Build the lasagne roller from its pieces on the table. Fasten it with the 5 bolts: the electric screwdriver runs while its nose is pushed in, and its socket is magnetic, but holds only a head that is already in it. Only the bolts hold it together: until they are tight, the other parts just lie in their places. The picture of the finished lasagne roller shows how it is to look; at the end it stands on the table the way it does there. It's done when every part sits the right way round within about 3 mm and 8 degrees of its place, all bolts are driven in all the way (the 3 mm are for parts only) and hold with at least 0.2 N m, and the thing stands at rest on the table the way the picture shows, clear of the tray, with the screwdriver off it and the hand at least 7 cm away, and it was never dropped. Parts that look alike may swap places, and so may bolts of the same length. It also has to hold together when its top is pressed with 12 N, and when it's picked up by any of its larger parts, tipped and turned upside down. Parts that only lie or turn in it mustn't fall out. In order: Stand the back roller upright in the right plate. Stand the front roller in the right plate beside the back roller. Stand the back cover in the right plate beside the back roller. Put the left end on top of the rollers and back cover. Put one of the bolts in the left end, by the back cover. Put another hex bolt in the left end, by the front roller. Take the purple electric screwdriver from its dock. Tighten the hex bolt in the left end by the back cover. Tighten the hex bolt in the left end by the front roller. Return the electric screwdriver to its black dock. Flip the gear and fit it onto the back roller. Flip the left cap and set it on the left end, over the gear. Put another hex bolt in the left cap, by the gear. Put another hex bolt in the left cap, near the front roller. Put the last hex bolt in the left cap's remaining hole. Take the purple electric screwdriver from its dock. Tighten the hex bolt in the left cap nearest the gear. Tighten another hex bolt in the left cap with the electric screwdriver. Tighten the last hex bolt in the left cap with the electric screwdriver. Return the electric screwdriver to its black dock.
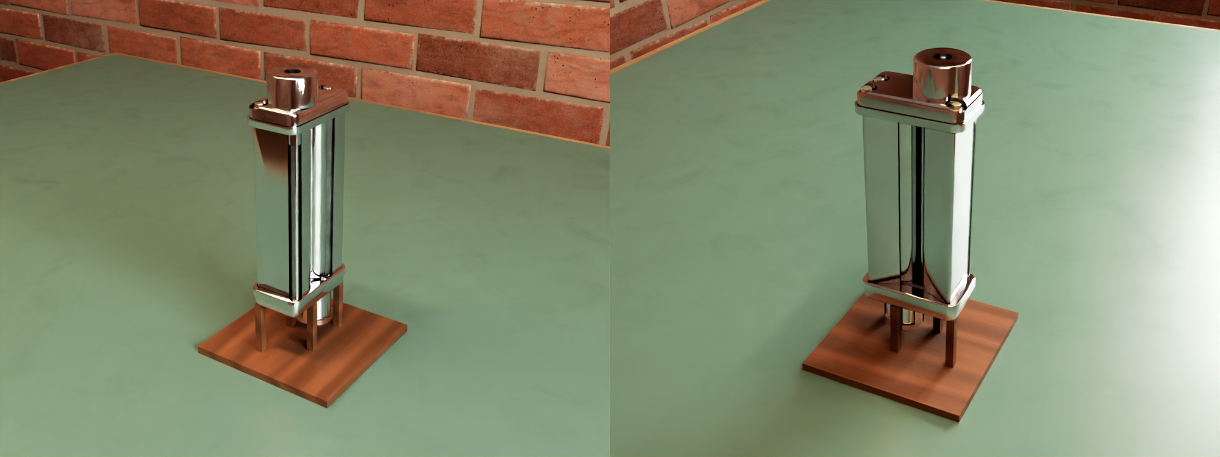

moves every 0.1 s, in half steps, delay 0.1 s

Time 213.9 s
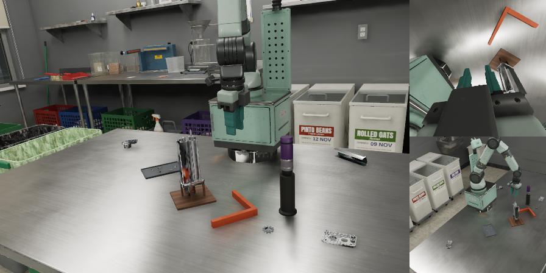C517 R520570484500599515441512420034e523443521

R603528509511510500500
R607530510513512499500
R604530513513512499500
R600532516512512499500e554528467
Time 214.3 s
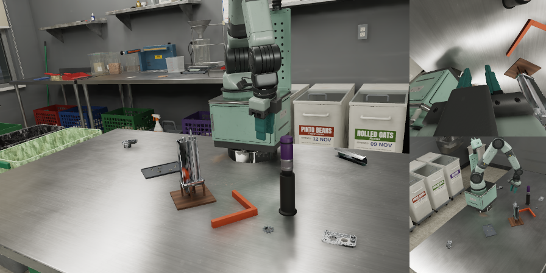C517 R542576486501597524435519427034e533448514

R597532523512512499500
R595532532512510499500
R596532540513510499500
R597532543513512499500
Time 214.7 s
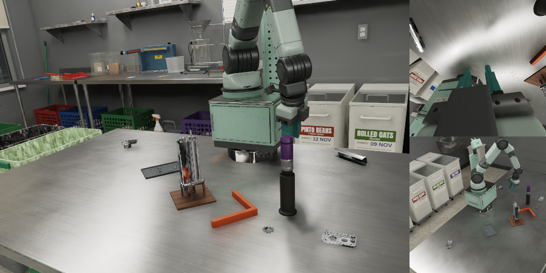C517 R562582491503595532429525434034e544453507

R596532545512512499500
R598532546511510500500
R594530544511510500500
R599528542512510499500
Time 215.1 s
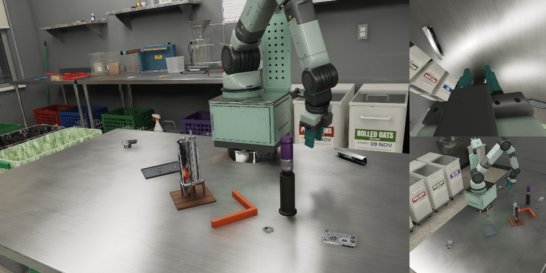C517 R582589501505592540424530442034e554460503

R596526540512510499500
R596526540511510500500
R596526540509510500500
R594524540509510500500
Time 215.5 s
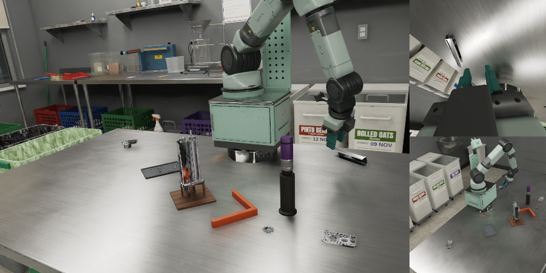C517 R602595509508588547420534450034e566468501

R585522536509508500500
R572520530507506499500
R557524525505506498500
R535528520
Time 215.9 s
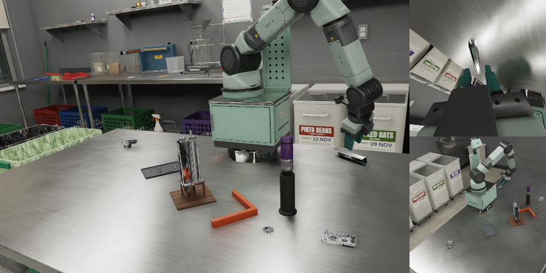C517 R619599516511585551418537457034e576476501

R518526514
R506518507
R501510503
hold
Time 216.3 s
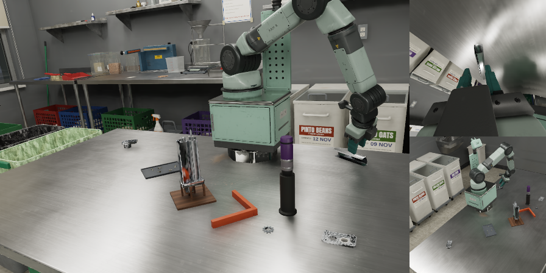C517 R622604519512585552417537458034e580481500

hold
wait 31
R500504500
R501516503
R503526508502500501500
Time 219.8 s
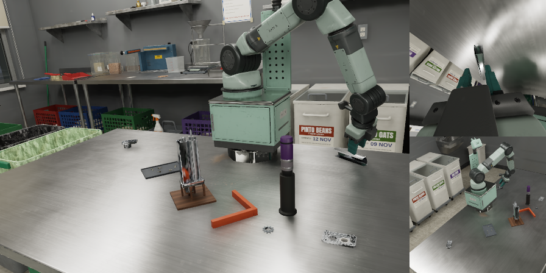C517 R623605519512585551417537458034e580482500

R502528510
R503524508
R503520503
R502516501
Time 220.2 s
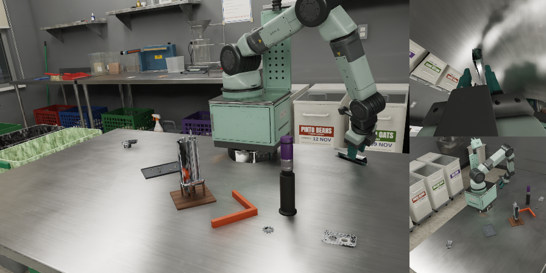C517 R623610520512584552417537458034e582487498

R500512500
R500508500
R500504500
hold
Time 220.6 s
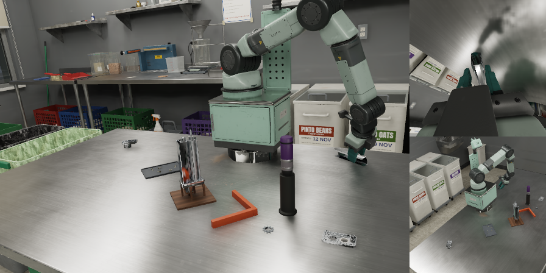C517 R623613521512585552417537458034e583489498

R499502502500502500492
hold
R500500500
hold
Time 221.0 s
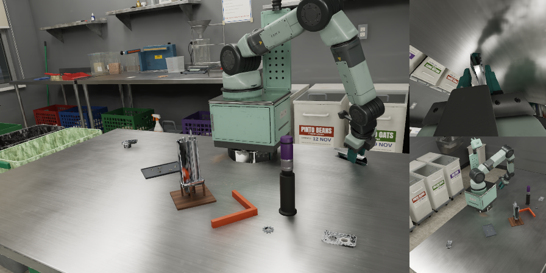C517 R623613521512584552417537459034e582489497

R501500498500500500492
R500500500
R500500500500498500492
hold
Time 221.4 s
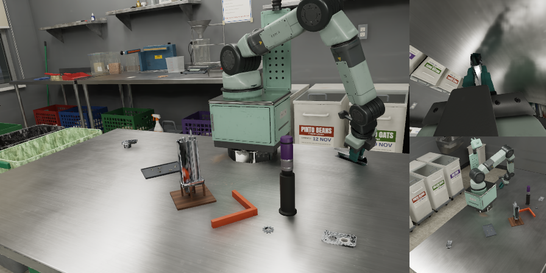C517 R623613521512584552417537459018e582489497

hold
hold
R500500500500502500494
hold
R500500500500500500500
